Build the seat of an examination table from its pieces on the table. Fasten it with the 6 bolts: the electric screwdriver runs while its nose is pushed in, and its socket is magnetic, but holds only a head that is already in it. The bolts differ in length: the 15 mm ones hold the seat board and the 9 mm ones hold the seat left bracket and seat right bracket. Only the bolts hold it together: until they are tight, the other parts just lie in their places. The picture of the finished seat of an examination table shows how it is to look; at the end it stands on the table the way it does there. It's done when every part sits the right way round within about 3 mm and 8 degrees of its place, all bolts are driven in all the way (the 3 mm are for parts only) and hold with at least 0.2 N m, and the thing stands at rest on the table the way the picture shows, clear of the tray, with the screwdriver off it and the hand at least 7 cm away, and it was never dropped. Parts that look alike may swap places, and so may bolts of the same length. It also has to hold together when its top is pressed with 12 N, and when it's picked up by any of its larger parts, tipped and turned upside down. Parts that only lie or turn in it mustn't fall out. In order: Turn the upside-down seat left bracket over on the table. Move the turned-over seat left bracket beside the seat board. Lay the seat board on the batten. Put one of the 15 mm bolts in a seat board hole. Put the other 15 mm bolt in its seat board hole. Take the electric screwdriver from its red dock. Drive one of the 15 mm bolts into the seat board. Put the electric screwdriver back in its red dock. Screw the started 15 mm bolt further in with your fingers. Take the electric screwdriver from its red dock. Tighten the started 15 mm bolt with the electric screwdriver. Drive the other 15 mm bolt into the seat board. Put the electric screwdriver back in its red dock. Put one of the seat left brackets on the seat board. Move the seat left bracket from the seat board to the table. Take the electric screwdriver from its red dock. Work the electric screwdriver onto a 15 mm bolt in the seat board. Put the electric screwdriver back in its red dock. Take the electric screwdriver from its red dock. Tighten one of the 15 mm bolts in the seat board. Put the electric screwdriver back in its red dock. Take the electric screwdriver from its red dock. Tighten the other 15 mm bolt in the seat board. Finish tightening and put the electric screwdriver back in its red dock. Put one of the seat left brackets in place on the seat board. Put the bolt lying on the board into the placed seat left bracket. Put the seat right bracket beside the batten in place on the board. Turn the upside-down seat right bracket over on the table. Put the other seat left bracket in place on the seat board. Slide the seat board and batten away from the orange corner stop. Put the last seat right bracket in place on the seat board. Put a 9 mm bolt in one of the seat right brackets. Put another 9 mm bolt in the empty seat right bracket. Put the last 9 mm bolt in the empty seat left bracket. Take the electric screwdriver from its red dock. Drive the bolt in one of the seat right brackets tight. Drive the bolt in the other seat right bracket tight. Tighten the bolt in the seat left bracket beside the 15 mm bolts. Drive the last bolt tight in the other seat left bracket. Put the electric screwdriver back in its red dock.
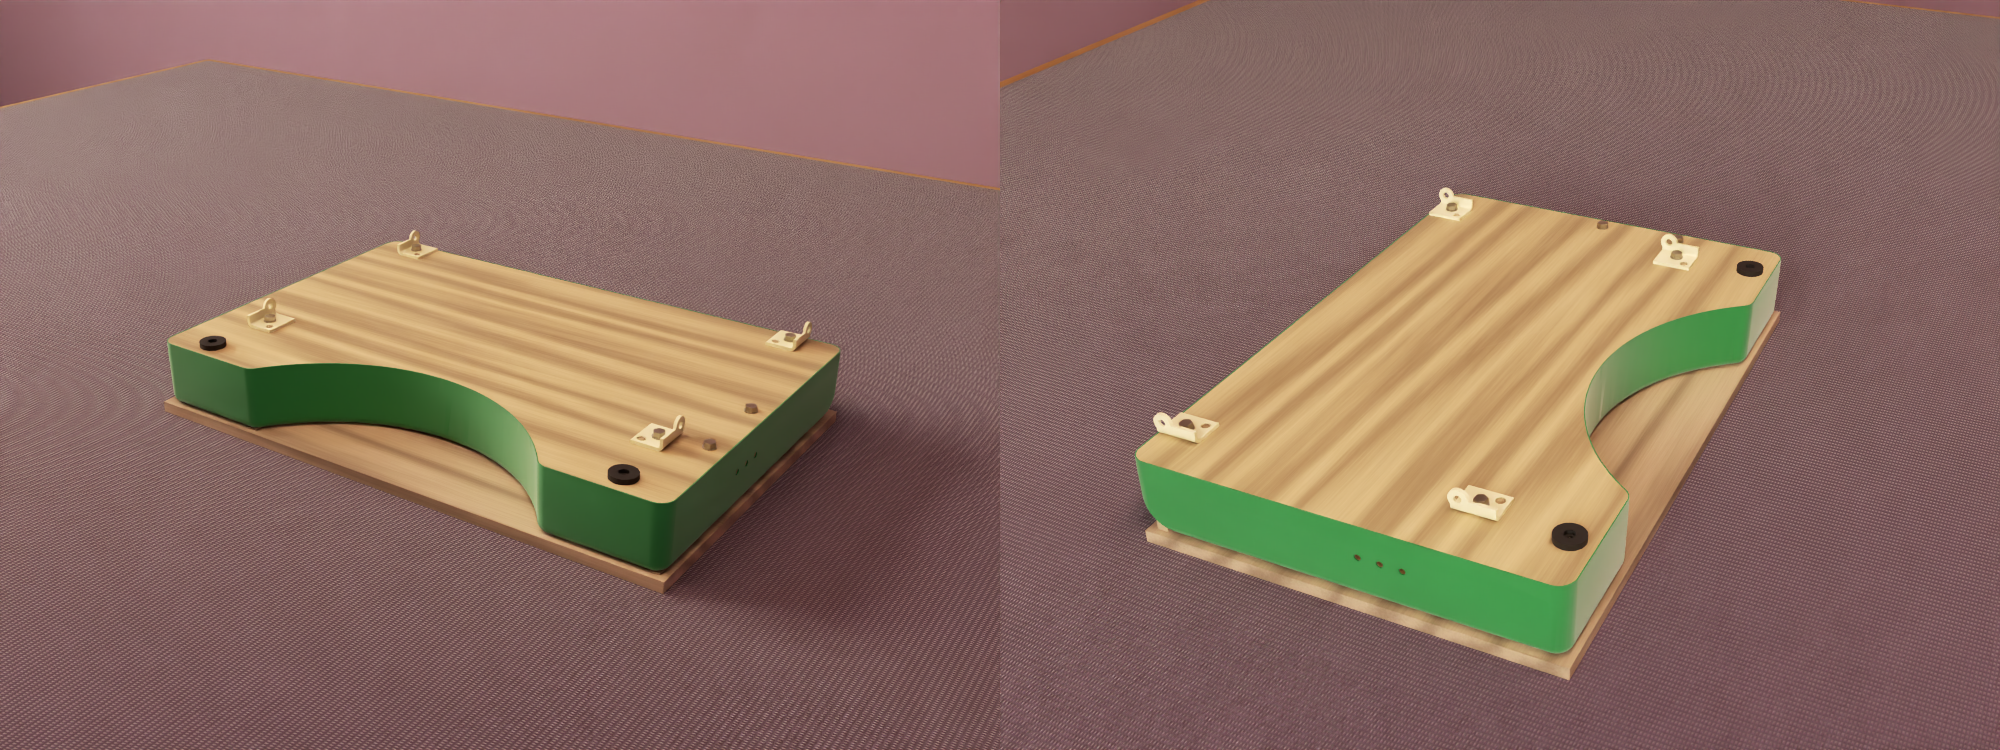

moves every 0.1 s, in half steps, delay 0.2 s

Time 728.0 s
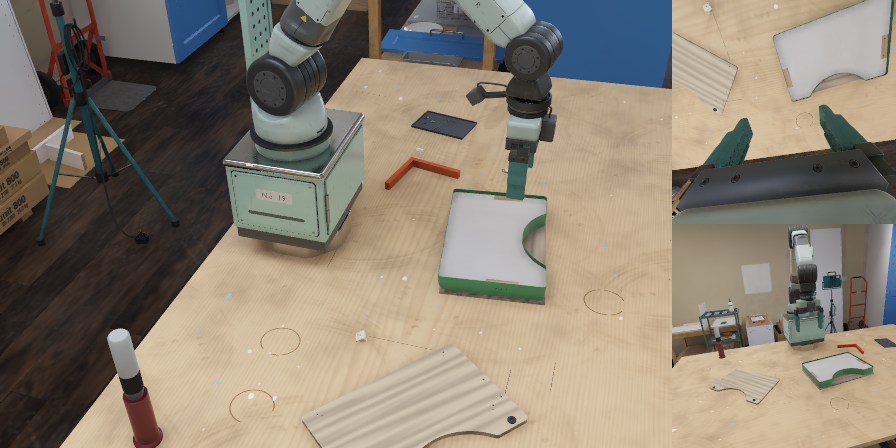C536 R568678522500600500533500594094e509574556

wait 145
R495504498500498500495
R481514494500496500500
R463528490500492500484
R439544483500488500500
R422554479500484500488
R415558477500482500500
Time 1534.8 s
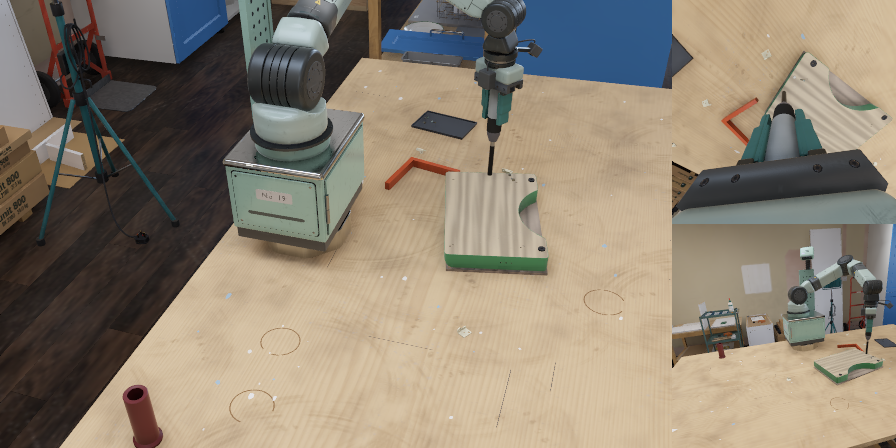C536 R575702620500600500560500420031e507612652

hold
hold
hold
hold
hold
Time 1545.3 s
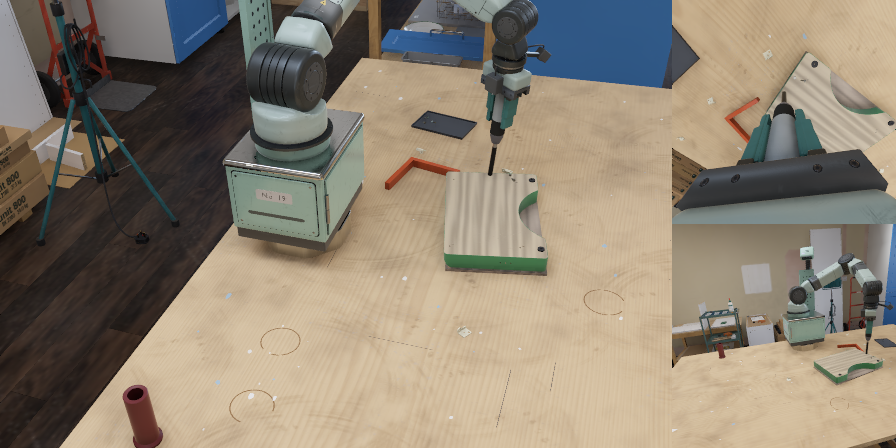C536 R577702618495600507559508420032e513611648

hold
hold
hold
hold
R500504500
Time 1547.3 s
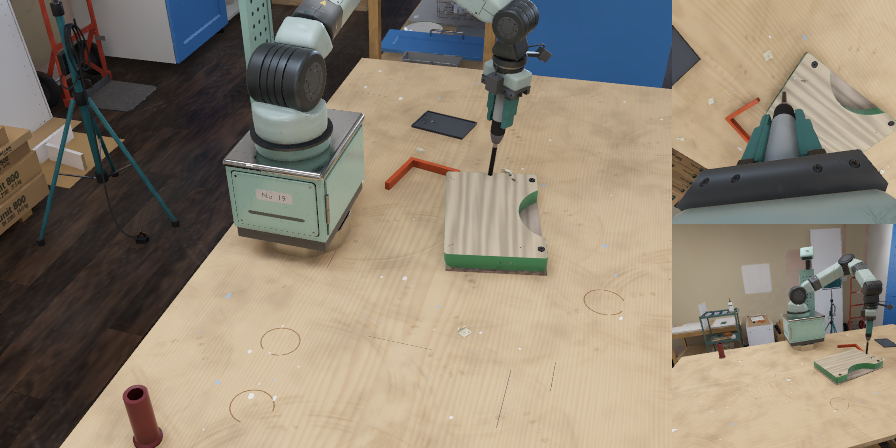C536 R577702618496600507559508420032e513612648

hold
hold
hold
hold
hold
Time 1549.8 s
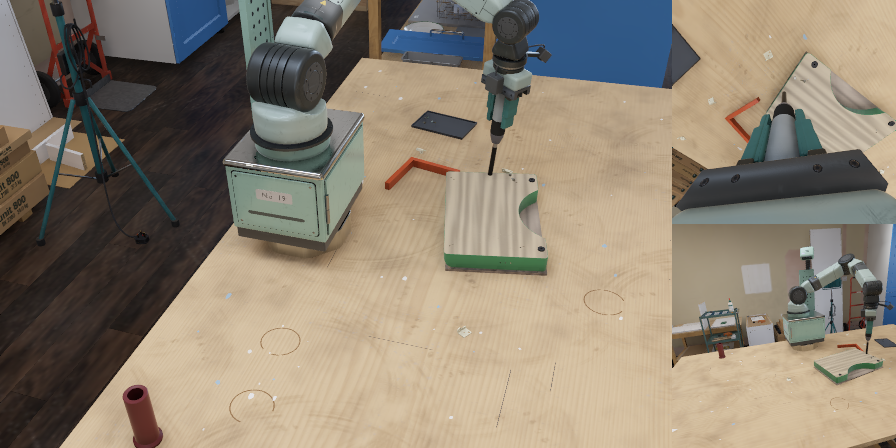C536 R577702618495600507559509420032e513612648

hold
hold
R500504500
R500502500
R500502500
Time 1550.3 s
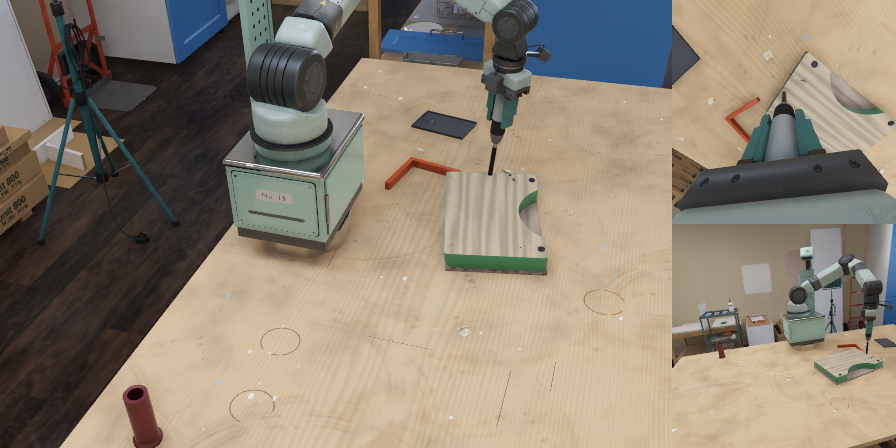C536 R577702618496600507559508420031e513612648

hold
R500504500
R500502500
hold
hold
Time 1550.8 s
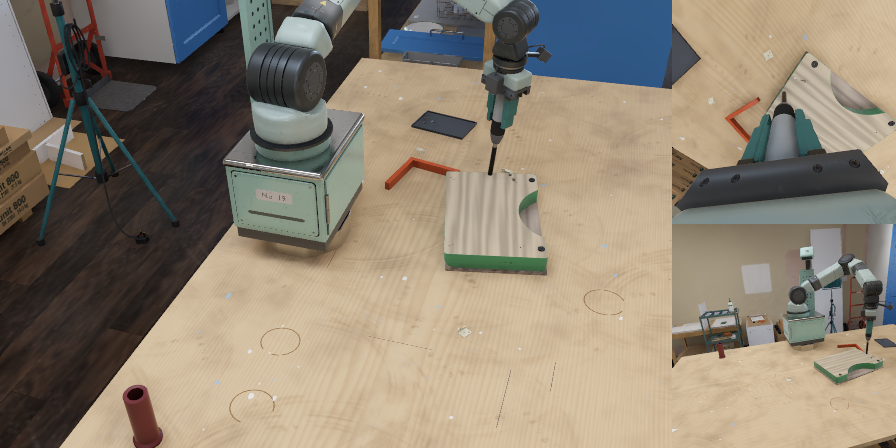C536 R577702618495600507559509420032e513612648

hold
hold
hold
hold
hold
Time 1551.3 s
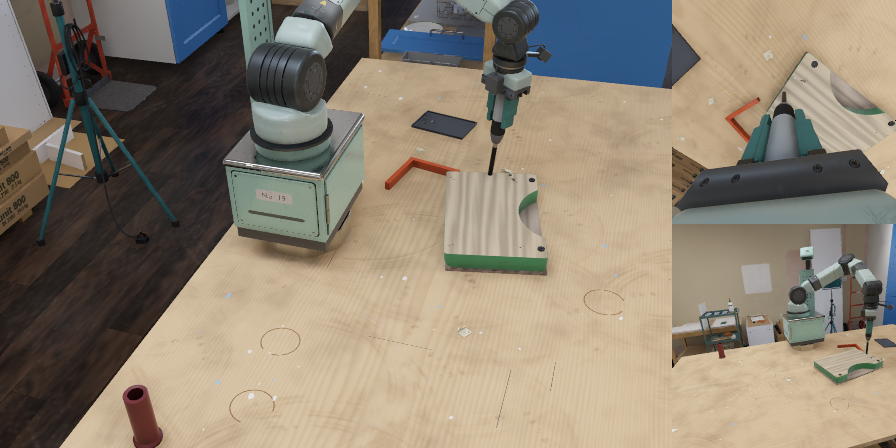C536 R577702618495600507559509420032e513612648

hold
hold
hold
hold
hold
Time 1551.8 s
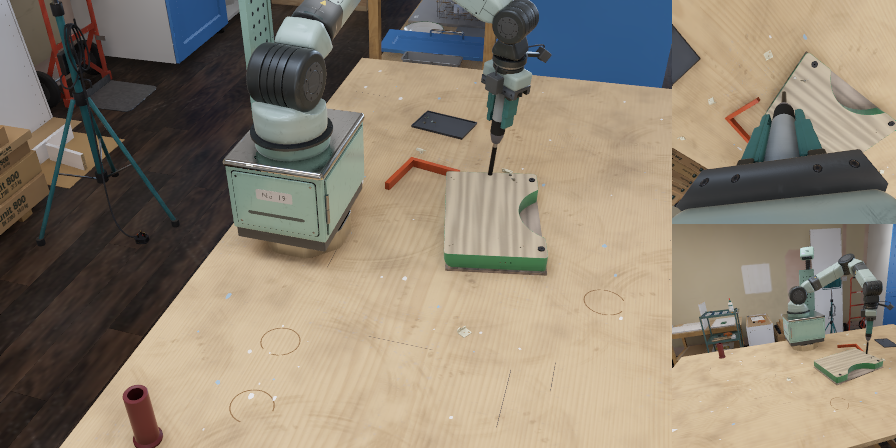C536 R577702618496600507559508420032e513611648

hold
hold
hold
hold
hold
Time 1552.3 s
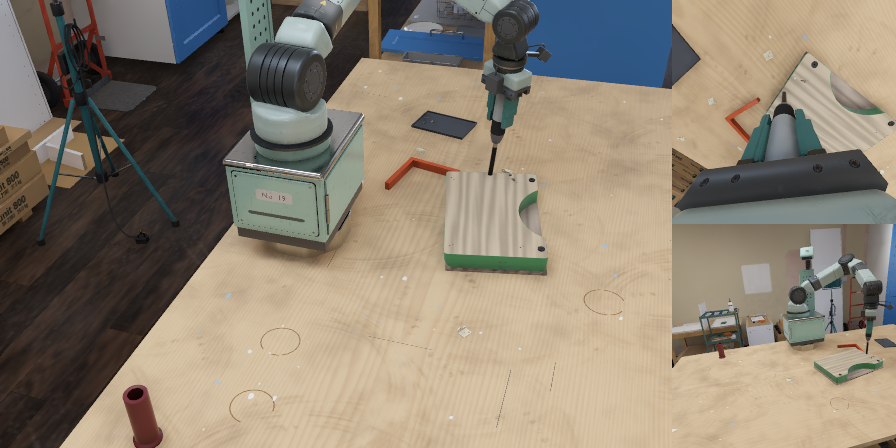C536 R577702618495600507559509420031e513612648

R500504500
R499502498
hold
R498502501497500499500
R498502505495500498500
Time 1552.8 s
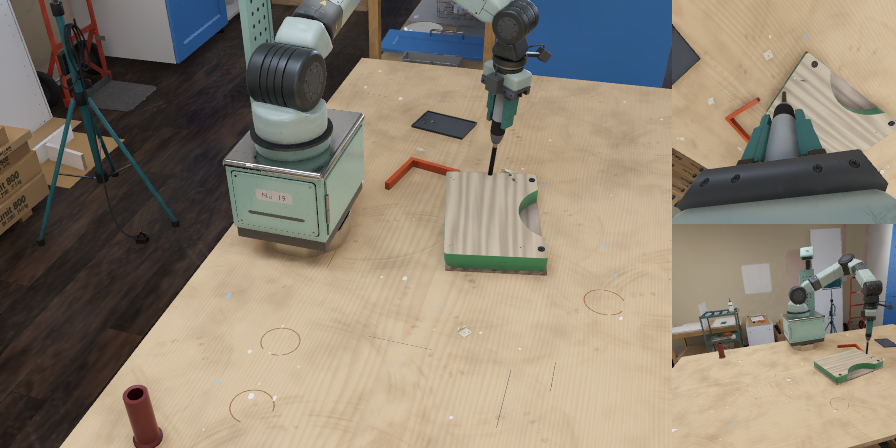C536 R577702618495600507559509420032e513612648

R496500508494500496500
R494500508494500494500
R494502508494500494500
R494500508494500494500
R496500506494500496500
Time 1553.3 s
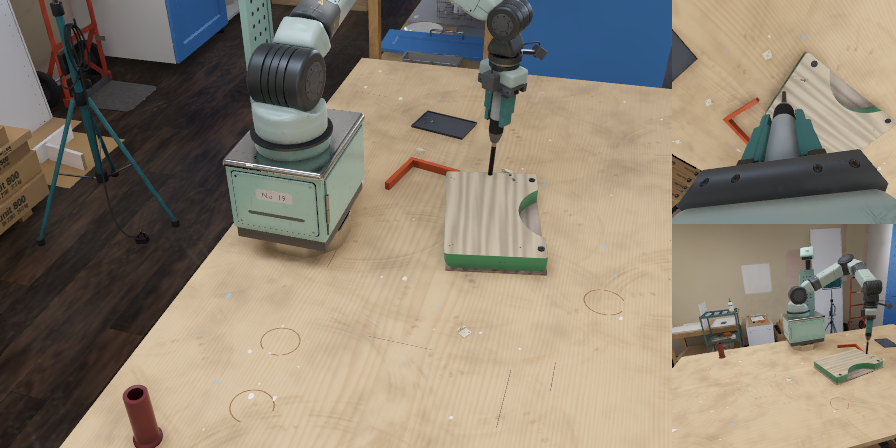C536 R576702620499600502560503420032e509612651

hold
hold
hold
hold
hold
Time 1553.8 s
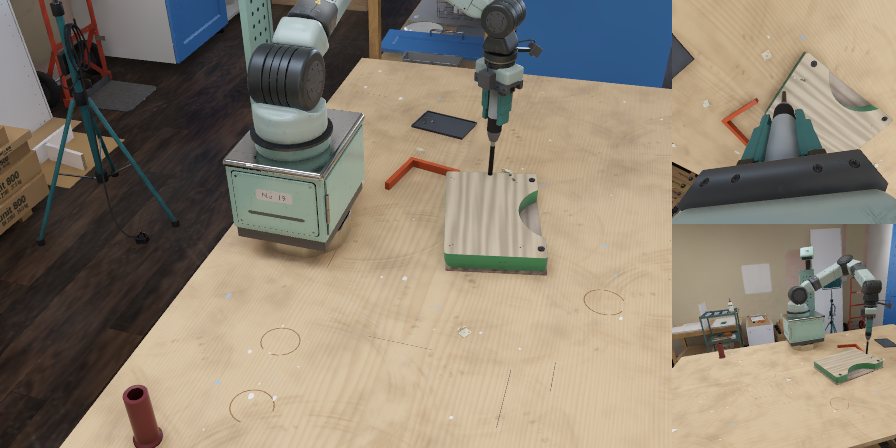C536 R576702620501600500560500420032e507612652

R500502500
hold
hold
hold
hold
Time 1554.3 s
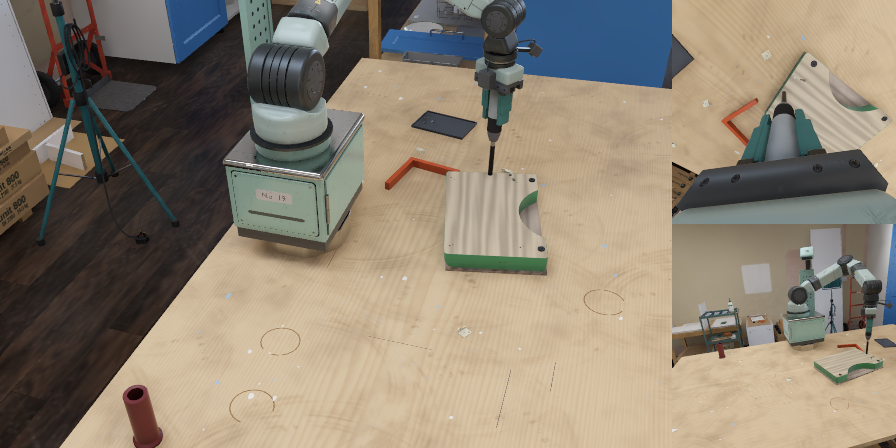C536 R576702620500600500560500420032e507612652

hold
hold
R500502500500480500500
R500500500500436500500e503486490
R500502500500398500500
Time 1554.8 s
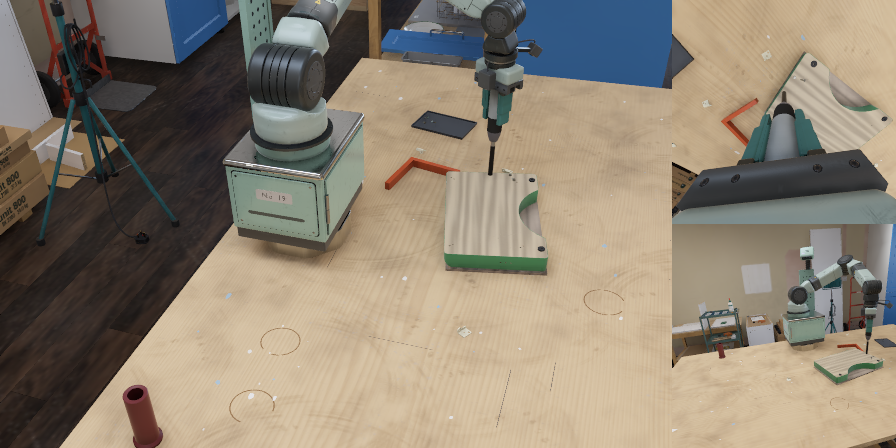C536 R576702620501600500563500423031e507612652

R501500502499384498500
R501500502500384500500e507468476
R502500499502382499500
R502502499502384499500e509468471
R502500499502384499500
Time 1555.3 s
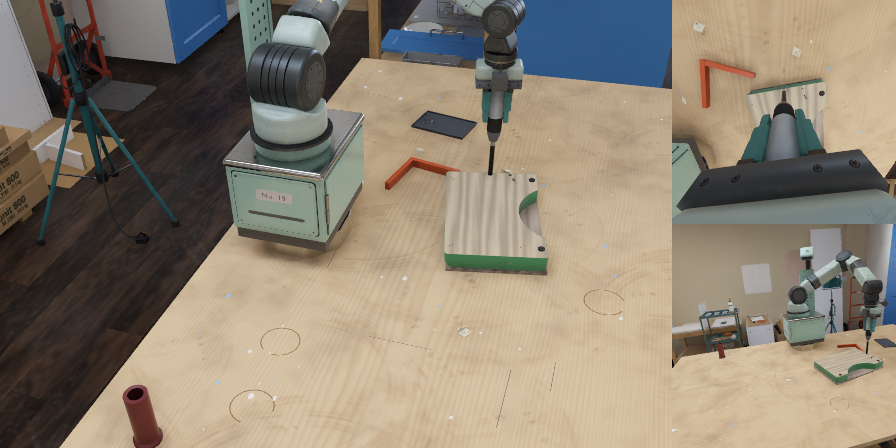C536 R575702620500600500600500509032e509604646

R502500499501384497500
R500502500501384497500e508470468
R501502502499380498500
R501500502500382500500
R501500502502384499500e514474461
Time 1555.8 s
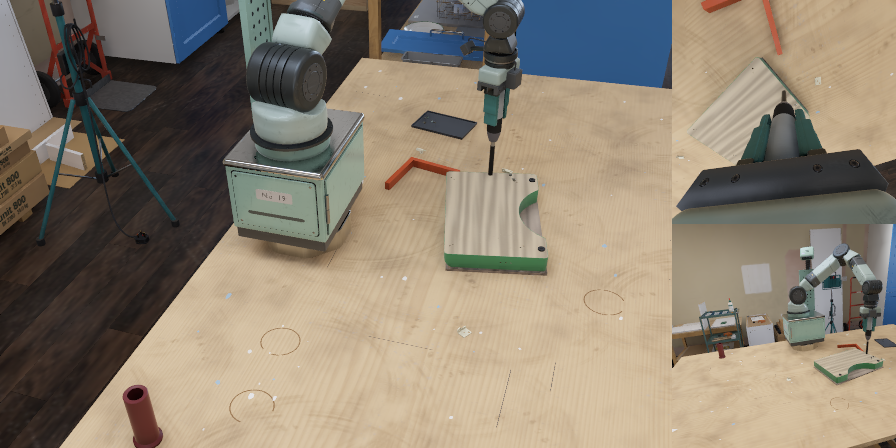C536 R575702620500600499543501590032e511596638

R502502499502384499500
R500502500502382499500
R501500502500382500500e514478461
R500502500502384499500
R500502500502382499500
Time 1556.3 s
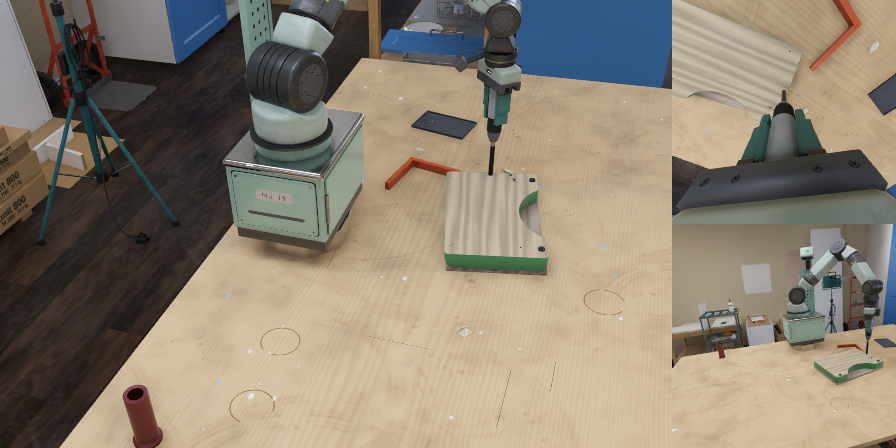C536 R576702620500600499445501583032e514590628

R500500500502382499500e516484461
R502502499502382499500
R500502500502382499500
R500502500502386499500
R500502500502384499500e515492463
